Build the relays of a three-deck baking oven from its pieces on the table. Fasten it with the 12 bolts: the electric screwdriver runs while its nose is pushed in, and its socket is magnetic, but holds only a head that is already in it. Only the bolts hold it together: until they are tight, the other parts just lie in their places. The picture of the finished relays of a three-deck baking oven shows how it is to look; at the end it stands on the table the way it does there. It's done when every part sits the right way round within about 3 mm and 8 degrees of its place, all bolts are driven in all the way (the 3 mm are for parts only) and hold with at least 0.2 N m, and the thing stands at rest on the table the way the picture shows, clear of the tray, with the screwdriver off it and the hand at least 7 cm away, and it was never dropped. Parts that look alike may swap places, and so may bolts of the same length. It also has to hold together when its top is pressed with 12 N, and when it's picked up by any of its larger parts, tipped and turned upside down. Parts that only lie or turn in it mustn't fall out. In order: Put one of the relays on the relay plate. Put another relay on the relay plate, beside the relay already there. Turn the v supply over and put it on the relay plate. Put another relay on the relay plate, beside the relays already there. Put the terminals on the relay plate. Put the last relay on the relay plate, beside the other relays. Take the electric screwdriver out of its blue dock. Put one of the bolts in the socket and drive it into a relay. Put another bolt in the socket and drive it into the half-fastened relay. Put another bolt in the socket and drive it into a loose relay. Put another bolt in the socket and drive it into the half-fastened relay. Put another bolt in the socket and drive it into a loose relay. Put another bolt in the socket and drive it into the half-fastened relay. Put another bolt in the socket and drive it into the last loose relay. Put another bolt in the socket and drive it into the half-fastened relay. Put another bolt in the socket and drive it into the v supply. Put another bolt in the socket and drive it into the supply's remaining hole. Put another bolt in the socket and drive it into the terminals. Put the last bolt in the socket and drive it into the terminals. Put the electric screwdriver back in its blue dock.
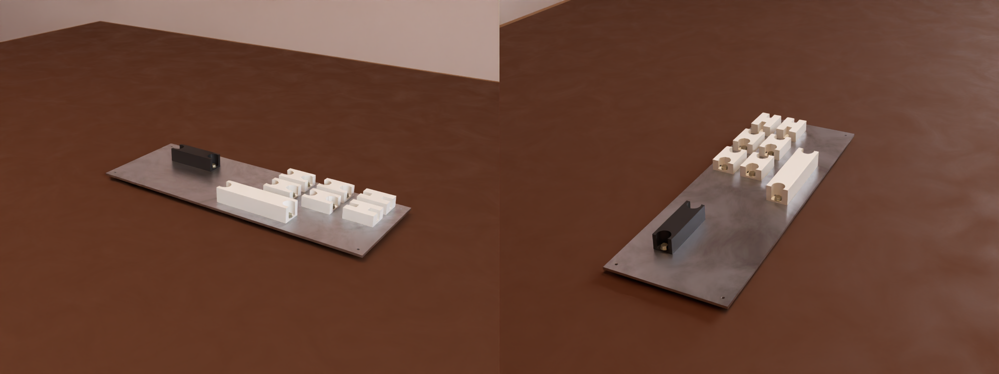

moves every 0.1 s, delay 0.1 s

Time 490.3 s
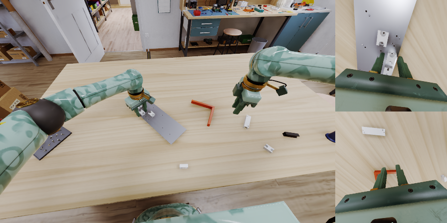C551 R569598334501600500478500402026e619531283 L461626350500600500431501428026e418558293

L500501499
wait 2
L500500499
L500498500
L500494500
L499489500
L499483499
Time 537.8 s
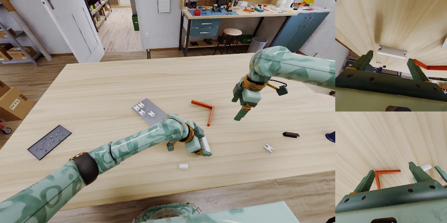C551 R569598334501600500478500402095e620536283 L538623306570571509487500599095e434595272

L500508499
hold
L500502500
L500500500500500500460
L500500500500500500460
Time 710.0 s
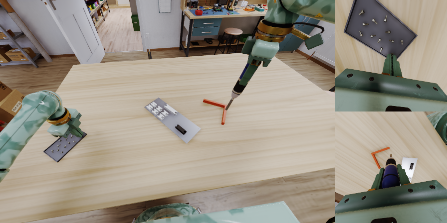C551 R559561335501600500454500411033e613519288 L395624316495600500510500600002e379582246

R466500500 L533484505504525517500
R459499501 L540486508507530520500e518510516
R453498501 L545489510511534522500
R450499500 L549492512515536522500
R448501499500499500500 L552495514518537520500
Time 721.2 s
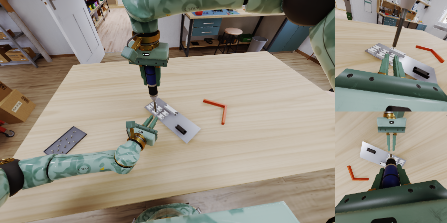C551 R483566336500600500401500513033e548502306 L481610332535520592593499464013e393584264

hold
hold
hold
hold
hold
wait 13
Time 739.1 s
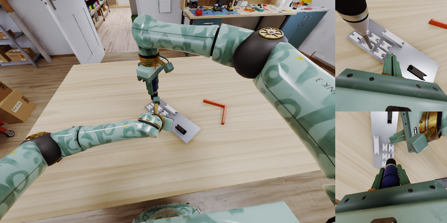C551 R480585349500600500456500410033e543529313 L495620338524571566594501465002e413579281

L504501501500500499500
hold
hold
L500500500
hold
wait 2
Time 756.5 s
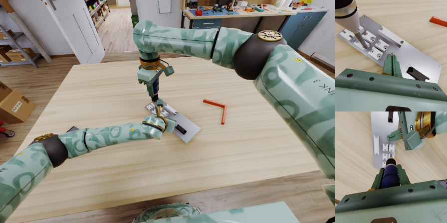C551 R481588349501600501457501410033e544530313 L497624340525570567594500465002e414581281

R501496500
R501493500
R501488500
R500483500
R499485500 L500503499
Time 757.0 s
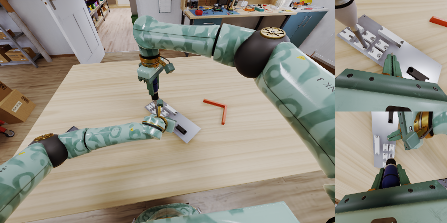C551 R481585349500600500456501410033e544528313 L497624339525570567594500465002e414581281

R499491500
L500501499
L499497499
L497492498502500499500
R500498499 L493485498507500497500
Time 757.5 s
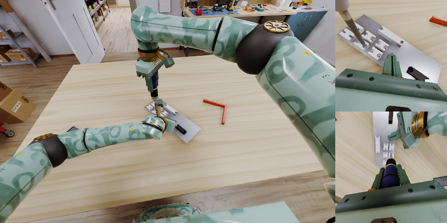C551 R481581349500600500456500410033e543526312 L496624339525571566594500465002e414580281

L488482495513500495500
R500497498 L482480492519500493500
R500495495 L478481490523500491500
R499491492 L477483490525500490500
R499486487 L479487489523500491500
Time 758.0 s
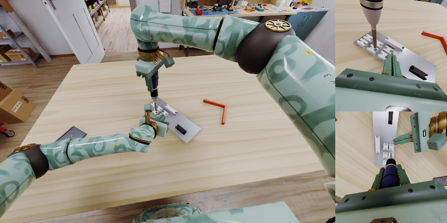C551 R481580348500600501456501410033e544524312 L488614336532544584594500465002e399585268

R499481482 L483491490518500493500
R499477479 L489495493512500495500
R498477477 L494498496506500498500
R499479480
R499484484 L499500499
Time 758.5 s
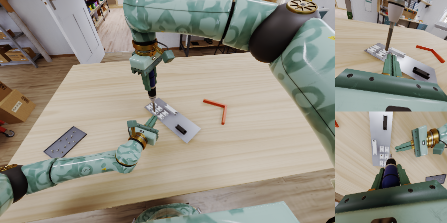C551 R480571339500600501456501410033e547518311 L481611332534520592594499465002e394587261

R499489489
R500494494
R500496497
hold
hold
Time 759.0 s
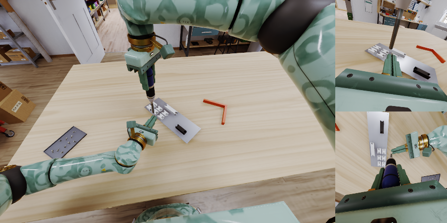C551 R480566334500600500456500410033e548514311 L481611332534520592594500465002e394587260

hold
hold
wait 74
R501499498500499500500
R502500496500498500500
R502500494500495500500
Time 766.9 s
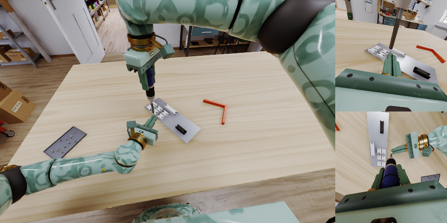C551 R480566334500600500457500410033e549514311 L481611332534520592594500465002e394587261

R502500493500493500500
R502502494500493500500
R502503497500495500500
R501502499500496500500
hold
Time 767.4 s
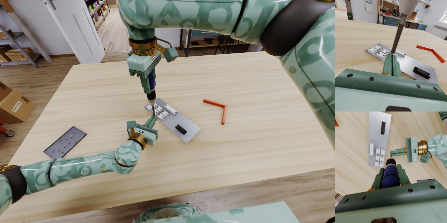C551 R481568332500600500467500406033e550516311 L481611332534520592594500465002e394587261

R500500499
R500500499500501500500
R500500500500504500500
R500500500500508500500
R500500499500512500500
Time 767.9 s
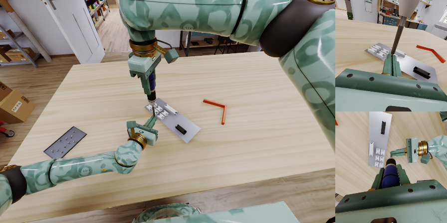C551 R481569332500600500464500407033e550515311 L481611332534521592594500465002e394587261

R500499499500515500500
R500499499500517500500
R500500499500518500500
R500500499500517500500
R500500499500515500500
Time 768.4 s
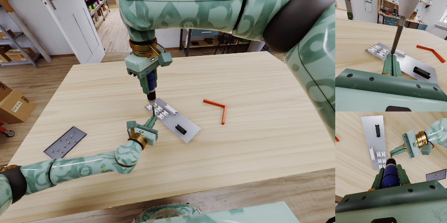C551 R481569332500600500438500421033e550512310 L481611332534521592594500465002e394587261

R500499499500512500500
R501499499500507500500
R501498499500503500500
R501498500 L500498500501500499500
hold
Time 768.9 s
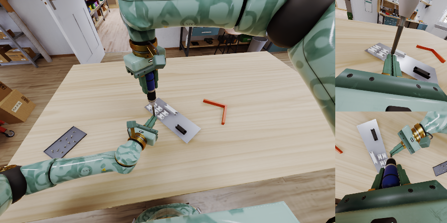C551 R481568332500600500427500432033e550511310 L481611332534520592594499465002e394587261

L500499499
hold
hold
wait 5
R500499499500503500500
R500500500500507500500
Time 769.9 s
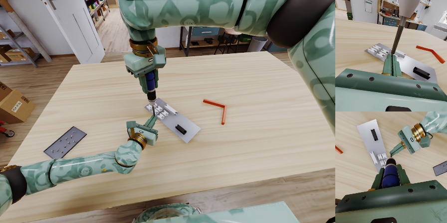C551 R481568332500600500426500433033e550511310 L481611332534520592594499465002e394588260

R500500499500513500500
R500500499501517500500
R500499498501521500500
R501500498500524500500
R501500499500526500500
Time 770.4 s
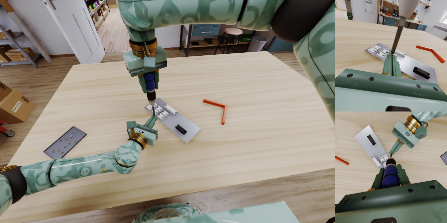C551 R481569332500600501408500461033e549507308 L481611332534520592594499465001e394588260

R501500501500526500500
R501499501500525500500
R500499500500525500500
R500500499500525499500
R500499500500525499500e494489494
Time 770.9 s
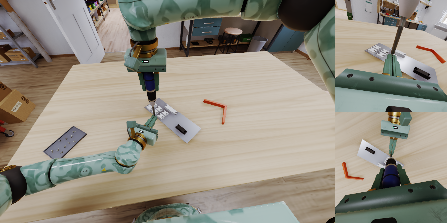C551 R481569332500600500400500508033e548503306 L481611332534520592594499465001e394588260

R500499499500526500500
R500499499500525500500e499497499
R500500498500523500500 Le499500501
R500499499500520500500e500501500
R500500500500514500500
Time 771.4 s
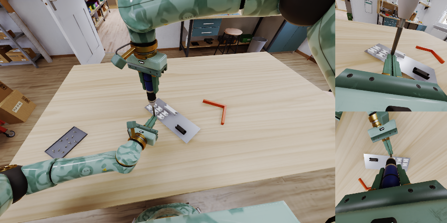C551 R481569332500600500413500550033e547501305 L481611332534520592594499465002e394587261

R501497500500509500500e502502501
hold
hold
hold
R500499499
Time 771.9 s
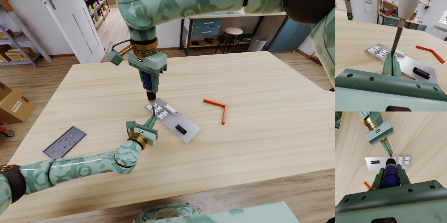C551 R481569332500600500417500556033e547501305 L481610332534520592594499465002e394587261

hold
hold
hold
hold
R500498499
R500497499
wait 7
R501498499
L500500499500500501514
L500500500500500501511
hold
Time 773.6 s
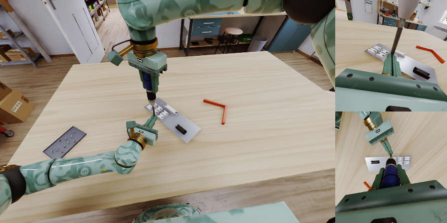C551 R481568332500600500417500556033e547501305 L481610332534520592594500465010e394587261

hold
hold
R500497499
R500495499
R502492502
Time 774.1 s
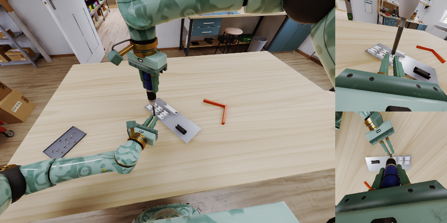C551 R481568332500600500417500556033e547500305 L481610332534520592594500465013e394587261

R504491506
R504492509
R503494509
R502496505
hold
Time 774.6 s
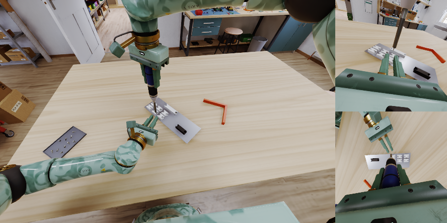C551 R483565336500600500417500556033e548501305 L481610332534520592594500465013e394587261

hold
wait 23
L500499498
hold
R500498500 L498499496
L495498494499500499497
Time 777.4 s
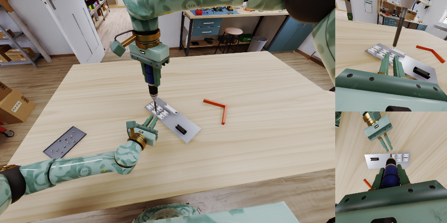C551 R483565336500600500417500556033e548501305 L481610332534520592594500465013e393587260

R500498500500498500500 L489497494497497498506
R499498501501495500500 L482498495494494496514
R499499503501489500500 L473501499490490493500
R498501505500482500500 L463503504486486491486
R497504508499474500500 L456506508483481488500e488492489
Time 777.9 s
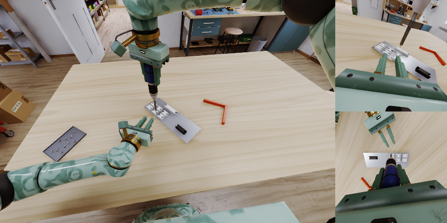C551 R482565337500600501411500546033e547503306 L471610330526528592596488476021e388586255

R496506509500466500500 L451508509481477485500
R496508510500461500500 L447508508481475483500
R496510512500459500500 L445507506482474482500
R495510513500457500500 L445504506484472482500
R495509512500457501500 L448504504486471483500
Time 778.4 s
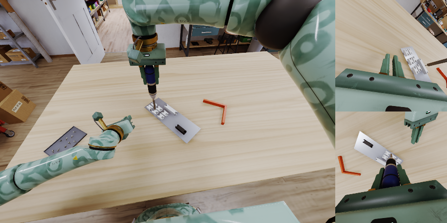C551 R480570344501600500402501480033e544515310 L443615334500555584588459526009e382583249

R496510512500458501500 L449503501488471484500
R496511513501460500500 L451503496489470484500
R496512512501464500500 L453502493490469484500e492493496
R496512510501470500500 L455501491491469484500
R497511508500479500500 L458501489493469485500
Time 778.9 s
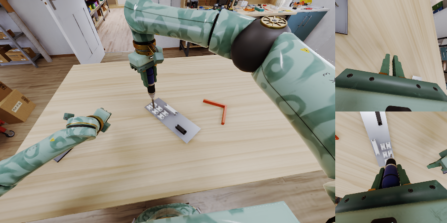C551 R478576350500600500436500423033e539525311 L419616333481572566550449570009e378580246

R498509506500486500500 L459502485494467485500
R498506504500493500500 L462501484494466485500
R499502502501497500500 L463500484494466486500
R500500500 L465499483495464486500
L467499482496463486500
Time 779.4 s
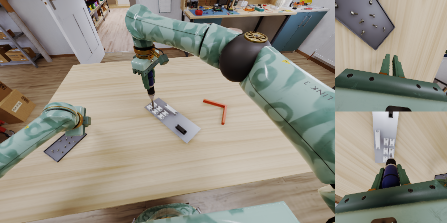C551 R476581353501600501456501410033e536530311 L396617325470587539479454586009e374576242

L469499481497462485500
L473500480497461485500
L476500479497460486500
L479500478496458486500
L483501478496458485500
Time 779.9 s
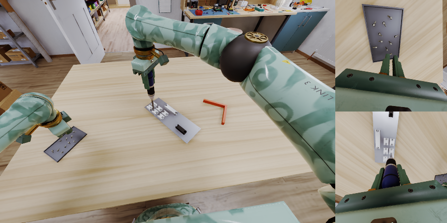C551 R477581353501600501456501410033e536530311 L382617315476596514417472549009e369570239

L486502479497459485500
L489504482498463487500
L492507485498469489500
L495508489499477491500
L497508493500485494500
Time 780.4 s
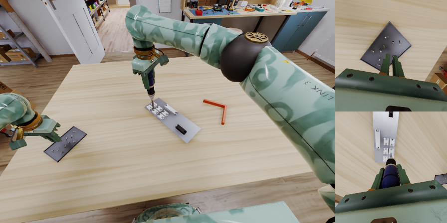C551 R477581353501600501456501410033e536530311 L376619306495600500401495489009e366565234

L499507495500492497500
L500505498
hold
hold
L500499499
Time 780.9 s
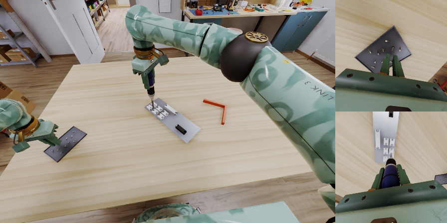C551 R477581353501600501456501410033e536530311 L375623304501600500403501475009e365565232

hold
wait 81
R500500499 L500500499
R500502499 L501501497500501500500
R500503499 L502503493500502500500
R500503499 L503505491500503500500
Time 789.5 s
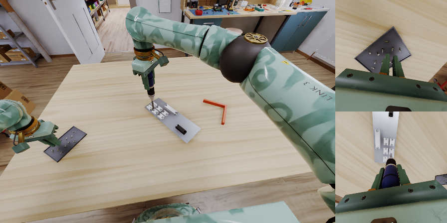C551 R477583353501600501456501410033e536531311 L375623303501600500403500477009e365564231

R501504499 L502508493
R501504499 L501509496500501500500
R501503500 L501508498
L501505499
R500499499
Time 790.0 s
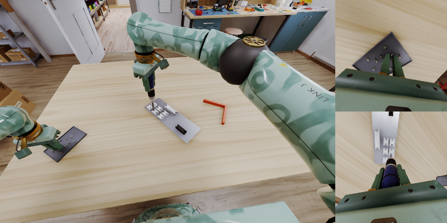C551 R477585353501600501456501410033e536532311 L376627301501600500402500479010e365565230

L501501500500500500491
R499499500
R499499500
R501499498
hold
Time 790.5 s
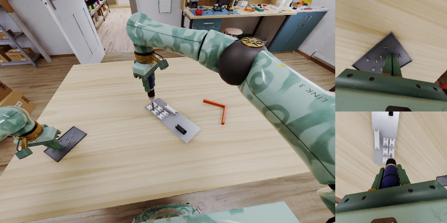C551 R477585353501600501456501410033e536532311 L376627301500600500402500479001e365565230

R502498500
R502499501 L501500499
R501499501 L501497499500502500500
R500499501 L501494499500505500500
R499500499 L501489500500511500500
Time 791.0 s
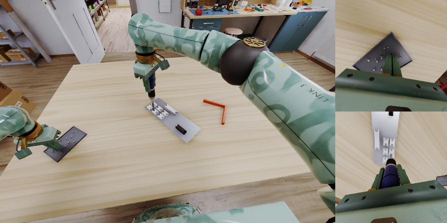C551 R477586354500600500456500410033e536532311 L376626301500600500402500482001e365565230

R499501498 L503485501499518500500
L508483502498527500500e502502506
R501499499 L514484503497534500500
R501499500 L521488506495539501500
R500499500 L528493509494542503500
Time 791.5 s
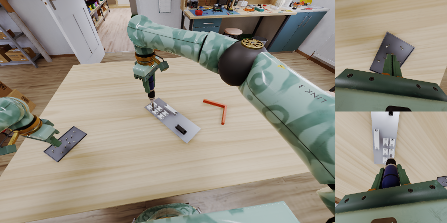C551 R477587354500600501456501410033e536533311 L382619303499600495406501534002e366566235

L536496512493543505500
L540497513492543507500
R501499498 L542496514493543508500
L543496516495543509500
R502499499 L543498516497542509500e520500535
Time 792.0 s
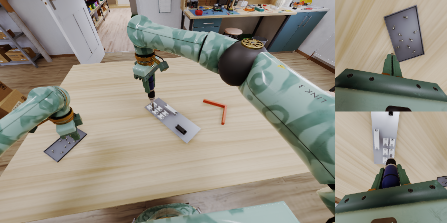C551 R477587353501600501456501410033e537533311 L403617310479597491461500592002e376572254

L543499517498542510500e519495534
R501498500 L543500518500543510500e520497531
R500498500 L544500518502543510500
L544498519503543509500
R500497499 L545497519505543509500e526518510
